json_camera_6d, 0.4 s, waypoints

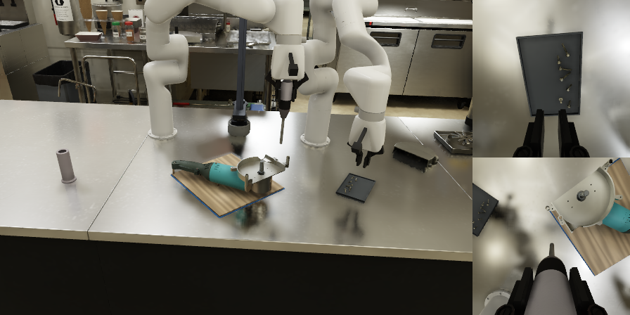R 158 -203 1147, -1 95 32, -100 0 -5, 38. L 419 5 1187, 2 87 50, -80 -29 52, 15. Camera 674, 3 -88 -48
{"right": {"position": [0.158, -0.203, 1.147], "rotation": [0.045, 0.316, -0.948, -0.999, 0.002, -0.047], "gripper": 0.038}, "left": {"position": [0.419, 0.005, 1.187], "rotation": [-0.597, 0.408, -0.691, -0.802, -0.286, 0.524], "gripper": 0.015}}

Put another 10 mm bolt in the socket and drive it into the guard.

{"right": {"position": [0.158, -0.204, 1.146], "rotation": [0.045, 0.316, -0.948, -0.999, 0.002, -0.046], "gripper": 0.000}, "left": {"position": [0.416, 0.006, 1.192], "rotation": [-0.198, 0.508, -0.838, -0.979, -0.054, 0.199], "gripper": 0.015}}
